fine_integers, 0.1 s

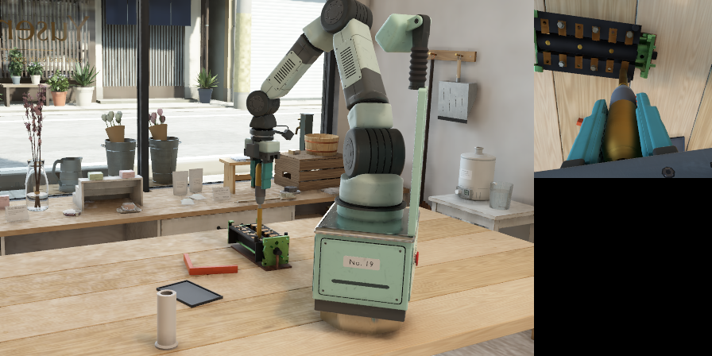R 330 -289 235, 0 -1 -100, -86 51 -1, 30. Camera -153 1513 623, 25 -95 -20, -97 -26 3
33015,-28891,23489,15535,-27231,183,2988

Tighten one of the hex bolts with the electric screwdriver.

32905,-28627,23390,15547,-27267,-8,1993
